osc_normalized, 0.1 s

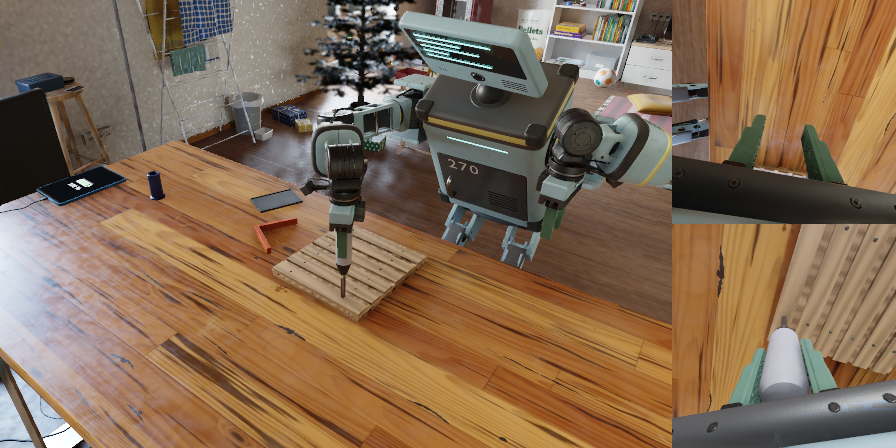R 639 -92 176, 0 1 -100, -88 -48 0, 37. L 432 279 267, -1 0 -100, 100 -4 -1, 41. Base. Camera 1400 457 818, -68 -51 -53, -60 80 1

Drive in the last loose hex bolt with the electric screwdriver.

[-0.001, 0.000, -0.011, 0.000, 0.000, 0.000, 0.51, 0.000, 0.000, 0.000, 0.000, 0.000, 0.000, 0.25, 0.000, 0.000, 0.000]
